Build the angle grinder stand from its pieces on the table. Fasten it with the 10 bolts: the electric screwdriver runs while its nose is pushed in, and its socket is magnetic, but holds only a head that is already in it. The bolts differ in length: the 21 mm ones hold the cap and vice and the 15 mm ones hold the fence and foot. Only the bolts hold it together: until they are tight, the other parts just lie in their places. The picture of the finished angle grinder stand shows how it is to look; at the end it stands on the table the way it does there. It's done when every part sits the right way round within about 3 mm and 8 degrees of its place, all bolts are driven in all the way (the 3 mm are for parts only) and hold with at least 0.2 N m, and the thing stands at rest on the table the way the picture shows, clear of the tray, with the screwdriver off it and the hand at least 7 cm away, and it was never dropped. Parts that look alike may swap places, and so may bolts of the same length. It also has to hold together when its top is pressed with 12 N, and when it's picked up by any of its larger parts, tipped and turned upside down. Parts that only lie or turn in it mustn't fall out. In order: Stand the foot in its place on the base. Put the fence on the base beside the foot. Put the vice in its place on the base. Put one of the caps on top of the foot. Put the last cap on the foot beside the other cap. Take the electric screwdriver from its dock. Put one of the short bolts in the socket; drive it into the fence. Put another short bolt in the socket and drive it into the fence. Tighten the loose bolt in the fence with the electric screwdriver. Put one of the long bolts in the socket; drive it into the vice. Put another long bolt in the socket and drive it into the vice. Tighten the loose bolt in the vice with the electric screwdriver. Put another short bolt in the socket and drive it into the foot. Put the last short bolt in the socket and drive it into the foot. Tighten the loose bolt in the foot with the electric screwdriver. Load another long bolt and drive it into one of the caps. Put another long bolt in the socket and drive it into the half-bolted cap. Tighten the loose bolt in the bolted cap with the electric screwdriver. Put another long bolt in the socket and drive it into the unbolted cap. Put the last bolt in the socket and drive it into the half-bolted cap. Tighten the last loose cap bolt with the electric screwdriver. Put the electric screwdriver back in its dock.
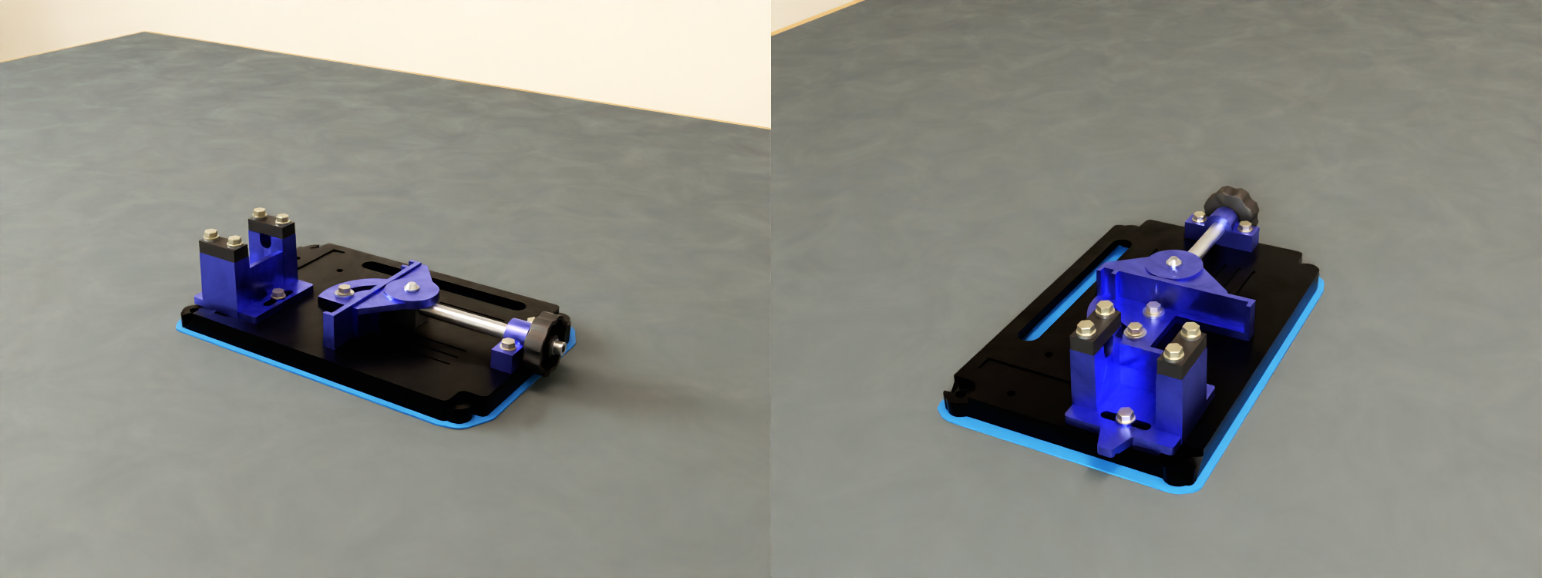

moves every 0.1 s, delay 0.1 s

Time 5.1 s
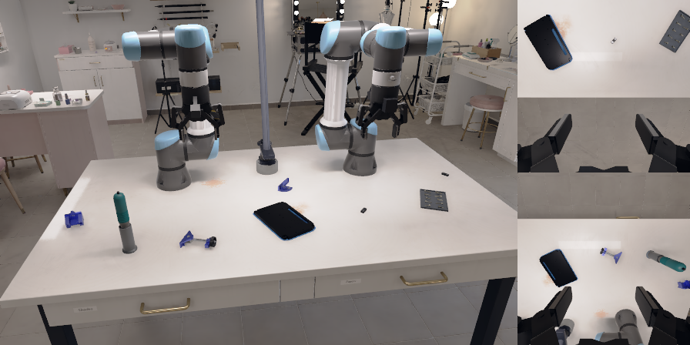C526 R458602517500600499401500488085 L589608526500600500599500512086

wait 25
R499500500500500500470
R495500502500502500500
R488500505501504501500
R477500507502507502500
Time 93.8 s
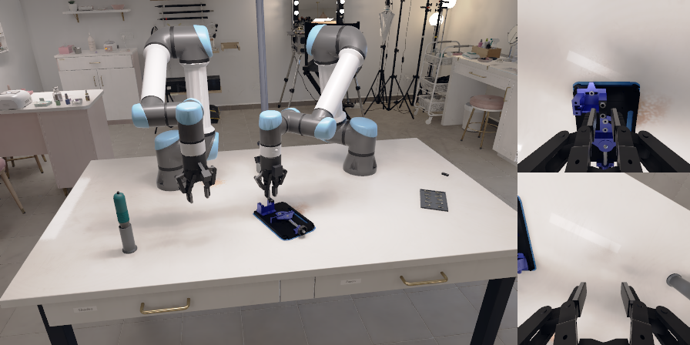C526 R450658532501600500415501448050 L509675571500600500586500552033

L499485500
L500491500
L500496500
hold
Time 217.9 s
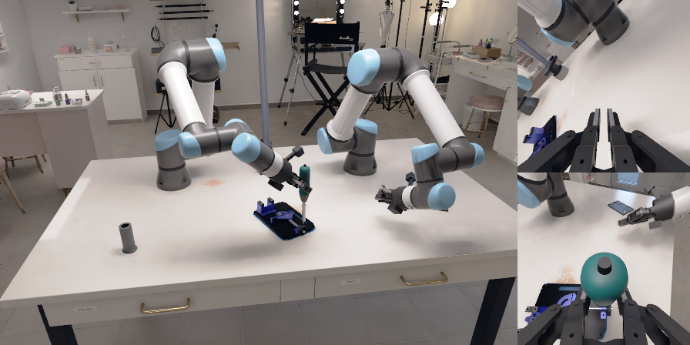C526 R536652536563567540553500415035 L608678559469550581577564490010

L537505513480525507500
L537505512480525507500
L538504512480524507500
L537504511480524507500
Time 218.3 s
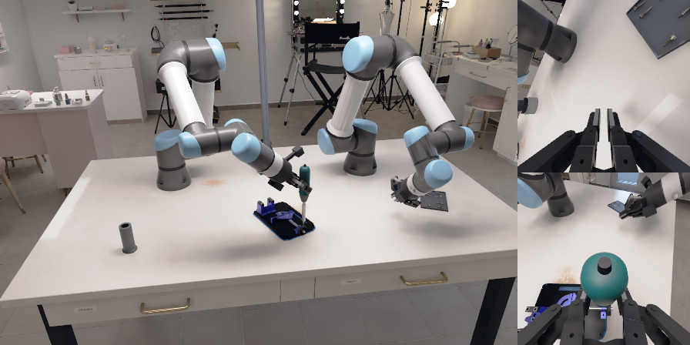C526 R536652536563567540553500415035 L627680566492573568555560442010

L537504511480524507500
L538505511480525507500
L538506511480524507500
L538506511480524507500
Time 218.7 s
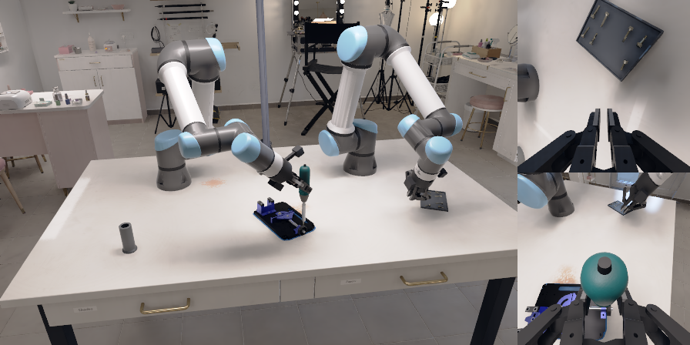C526 R536652536563567540553500415035 L641682570502587548528546416010

L538505512480524507500
L536505512480524507500
L535506512480523506500
L532508510482521506500
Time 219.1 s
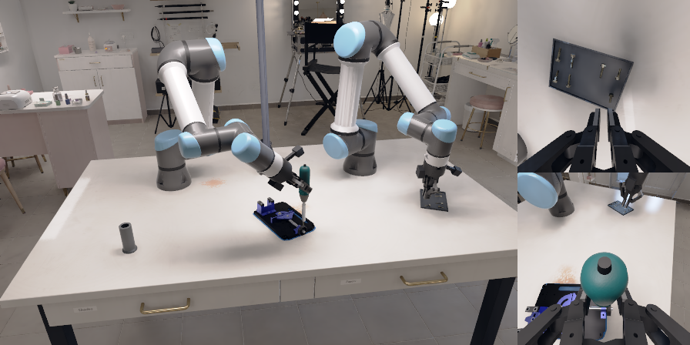C526 R536652536563567540553500415035 L657684576504598520491520402010

L525509507486517505500
L518510505490512503500
L510510503494507501500
L504508502
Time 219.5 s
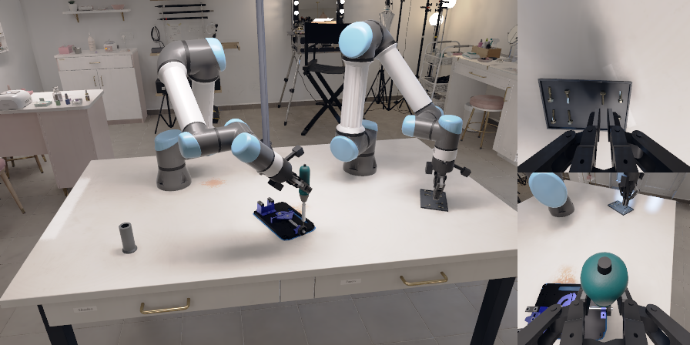C526 R536652536563567540553500415035 L667688579500600501469501405010

L501504500
hold
L499500500500500500500
hold
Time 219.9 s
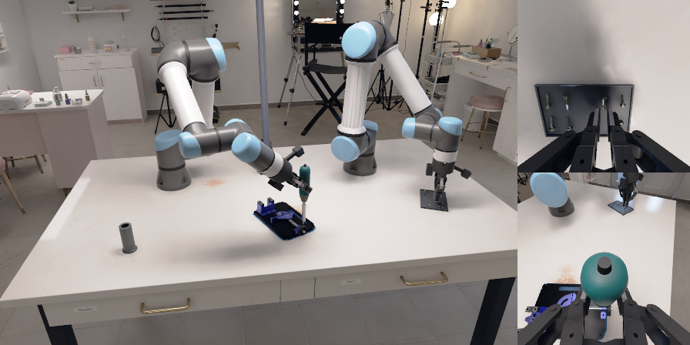C526 R536652536563567540553500415035 L667690579500600499468500405010

L500500500
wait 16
R500500499
hold
R500501500
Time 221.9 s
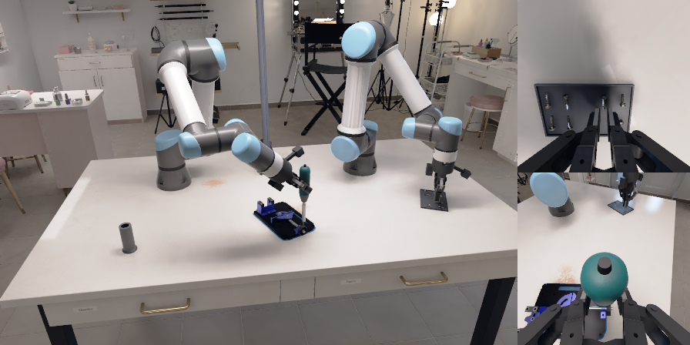C526 R536653535563567540553500415035 L667690579500600499468500405010

R500501500
R500502500
R500502499
R500503499
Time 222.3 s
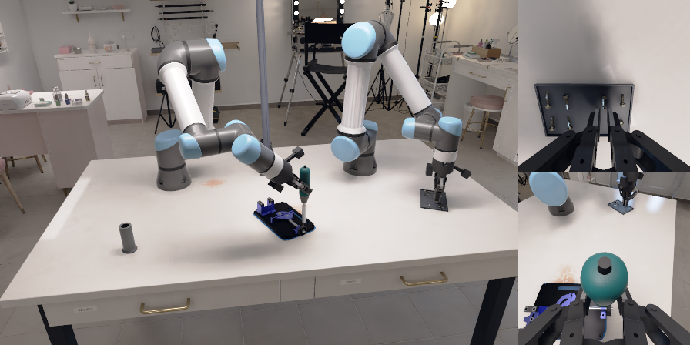C526 R536654535563567540553500415035 L667690579500600499468500405010

R499502500
R499502500
R500502500
R500503501
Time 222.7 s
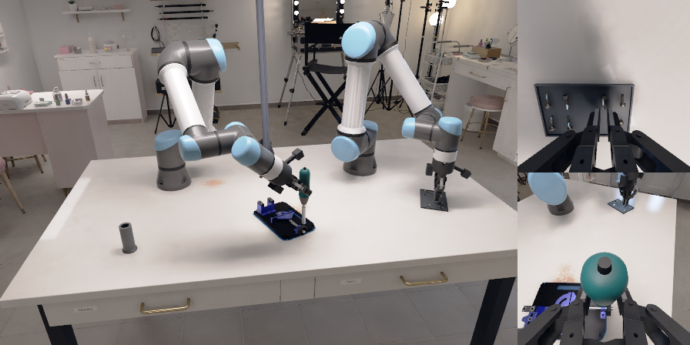C526 R536655535563567540553500415035 L667690579500600499468500405010

R499503501
R499503500
R499502500
R499501500
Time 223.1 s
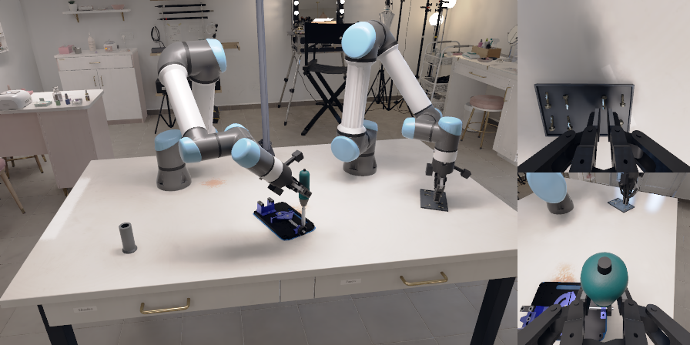C526 R536657536563567540553500415035 L667690579500600499468500405010

R499501500
R499502500
R500503501
R500499500
hold
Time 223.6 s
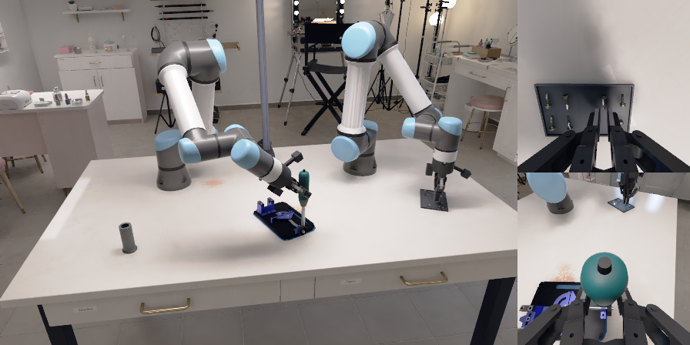C526 R536657536563567539553500415035 L667690579500600499468500405010

hold
hold
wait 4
R500499501
hold
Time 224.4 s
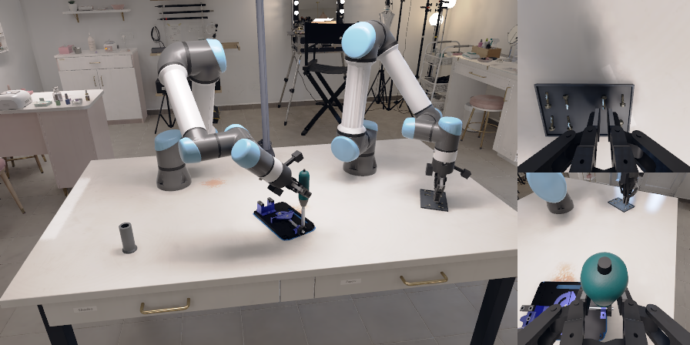C526 R536657536563567539553500415035 L667690579500600499468500405010

R501499501
hold
hold
R500500500
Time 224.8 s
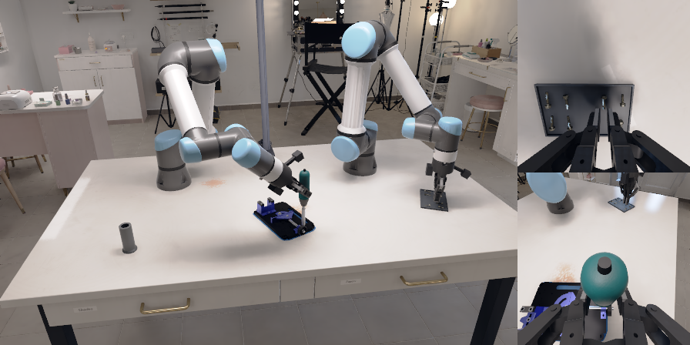C526 R536657536563567539553500415035 L667690579500600499468500405010

R500501500
R500502500
R500499500
hold
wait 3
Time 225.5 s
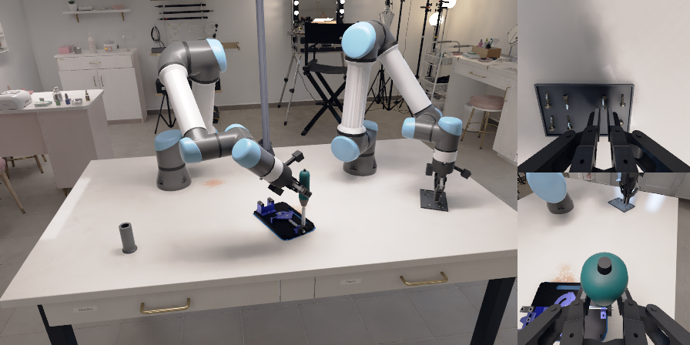C526 R536657536563567540553500415035 L667690579500600499468500405010

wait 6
R499499499
hold
R500500499
R500501499
hold
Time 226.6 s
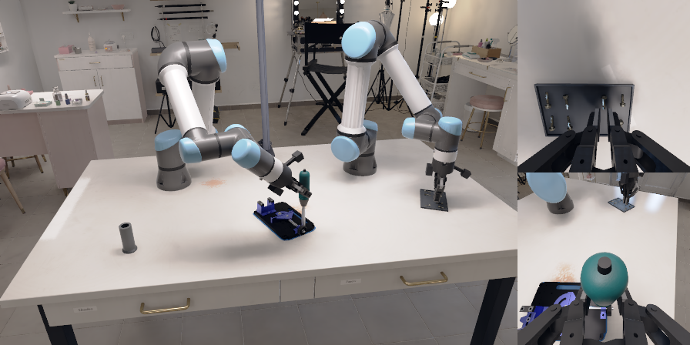C526 R536657536563567540553500415035 L667690579500600499468500405010

R499501499
R499502500
R500499500
hold
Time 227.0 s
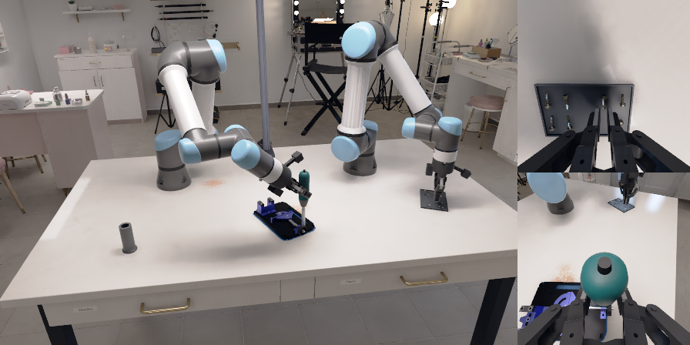C526 R536657536563566540553500415035 L667690579500600499468500405010

hold
hold
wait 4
R500501499
R500504499
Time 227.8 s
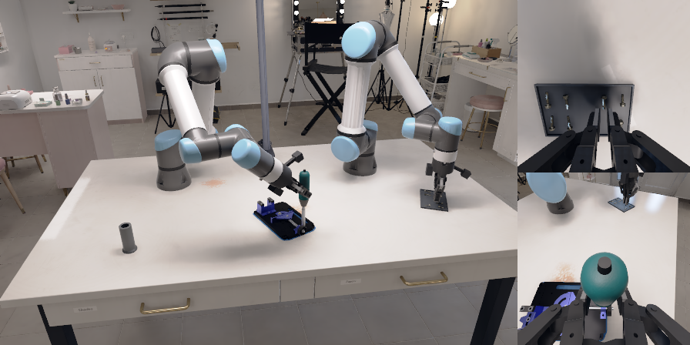C526 R536657536563567540553500415035 L667690579500600499468500405010

R499506500
hold
hold
R500504500
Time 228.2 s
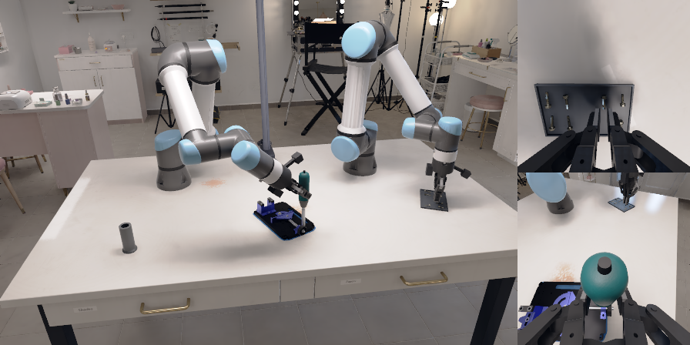C526 R536658535563566540553500415035 L667690579500600499468500405010

hold
R500504500
R500504500
hold
